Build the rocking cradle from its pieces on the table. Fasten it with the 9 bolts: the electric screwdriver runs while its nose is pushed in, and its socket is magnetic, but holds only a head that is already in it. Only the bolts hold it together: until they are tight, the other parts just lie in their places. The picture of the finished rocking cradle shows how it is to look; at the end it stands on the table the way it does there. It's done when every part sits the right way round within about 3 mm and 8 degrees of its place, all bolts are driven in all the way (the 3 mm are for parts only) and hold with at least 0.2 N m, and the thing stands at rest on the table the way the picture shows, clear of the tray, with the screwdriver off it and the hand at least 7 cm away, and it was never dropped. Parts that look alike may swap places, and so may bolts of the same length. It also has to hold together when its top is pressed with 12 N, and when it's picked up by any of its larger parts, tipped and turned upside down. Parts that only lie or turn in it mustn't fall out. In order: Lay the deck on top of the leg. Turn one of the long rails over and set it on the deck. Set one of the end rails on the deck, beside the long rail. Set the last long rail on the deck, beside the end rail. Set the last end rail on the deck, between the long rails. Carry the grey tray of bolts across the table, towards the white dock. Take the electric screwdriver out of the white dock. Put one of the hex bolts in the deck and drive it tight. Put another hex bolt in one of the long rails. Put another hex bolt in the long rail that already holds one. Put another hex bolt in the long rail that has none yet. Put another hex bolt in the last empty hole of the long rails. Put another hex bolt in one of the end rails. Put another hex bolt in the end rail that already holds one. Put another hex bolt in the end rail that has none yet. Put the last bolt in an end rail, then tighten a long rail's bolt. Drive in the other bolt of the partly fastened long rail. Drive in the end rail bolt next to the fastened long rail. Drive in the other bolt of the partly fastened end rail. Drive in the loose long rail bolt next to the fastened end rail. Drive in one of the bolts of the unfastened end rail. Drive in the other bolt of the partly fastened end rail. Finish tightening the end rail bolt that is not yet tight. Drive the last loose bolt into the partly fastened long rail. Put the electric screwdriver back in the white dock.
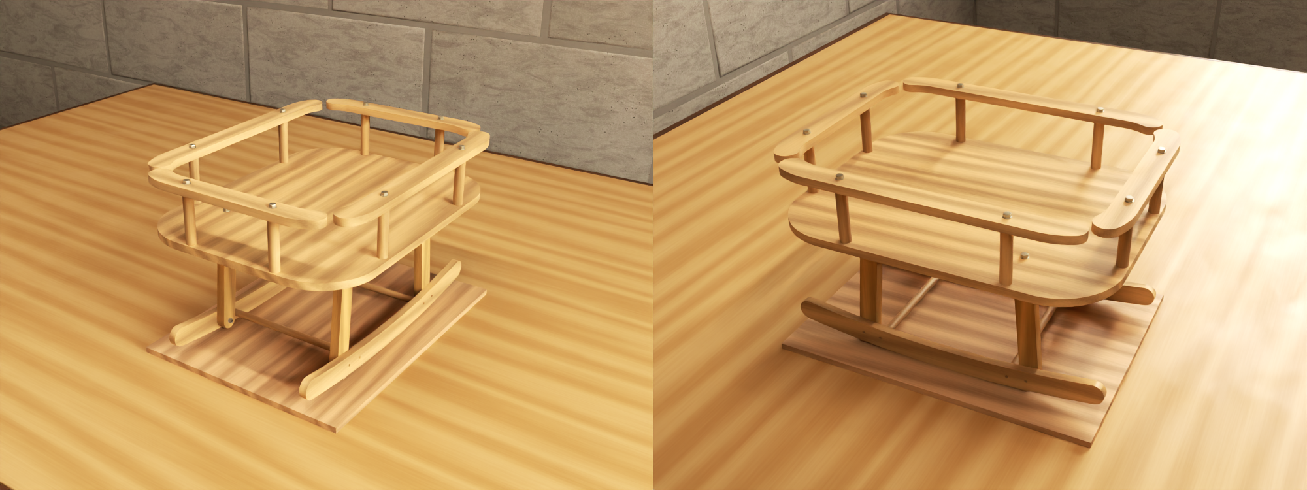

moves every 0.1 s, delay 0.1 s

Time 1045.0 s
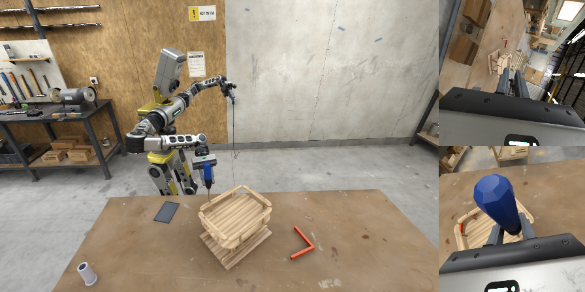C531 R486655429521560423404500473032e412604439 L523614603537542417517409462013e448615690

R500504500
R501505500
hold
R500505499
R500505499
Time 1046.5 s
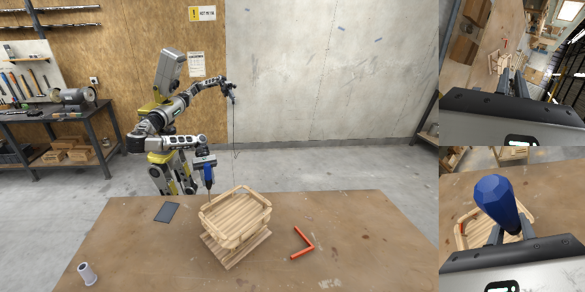C531 R486655429521560423404500473032e413604439 L523614603537542417517409462013e448615690

hold
hold
hold
hold
hold
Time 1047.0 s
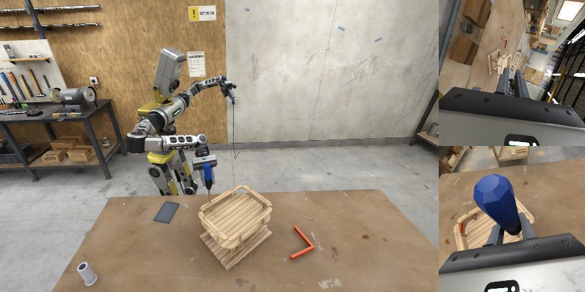C531 R486655429521560423404500473032e413604439 L523614603537542417517409462013e448615690

hold
hold
hold
hold
hold
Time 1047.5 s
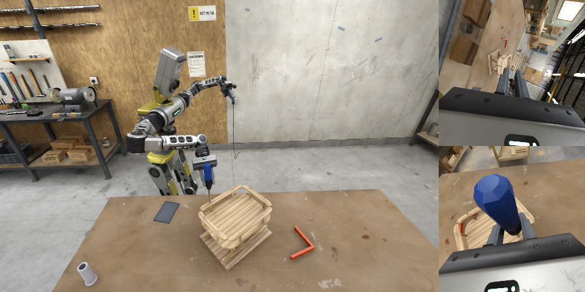C531 R486656429521560423404500473032e413604439 L523614603537542417517409462013e448615690

hold
hold
R499505500
R499506500
R499507499
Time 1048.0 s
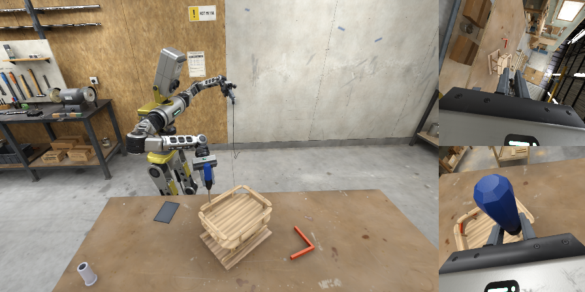C531 R486656429521560423404500473032e413604439 L523614603537542417517409462013e448615690

hold
R499507499e498508498
R499508499
hold
hold
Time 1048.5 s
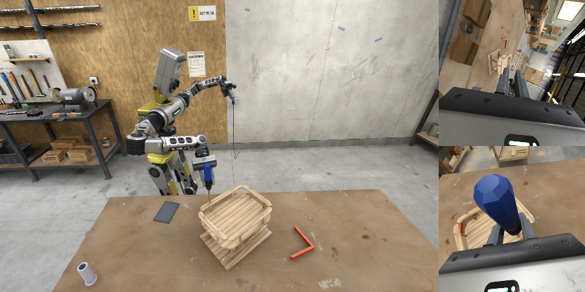C531 R486656429522560423404500473032e413606438 L523614603537542417517409462013e448615690

hold
hold
hold
hold
hold
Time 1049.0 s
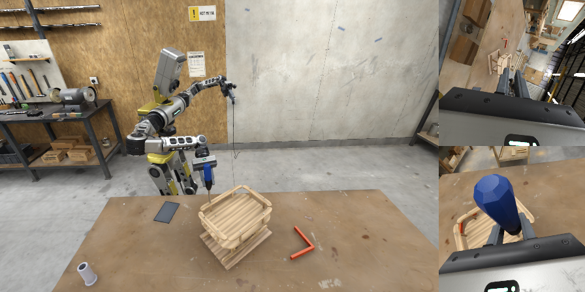C531 R486656429522560423404500473032e413606438 L523614603537542417517409462013e448615690

hold
hold
hold
hold
hold
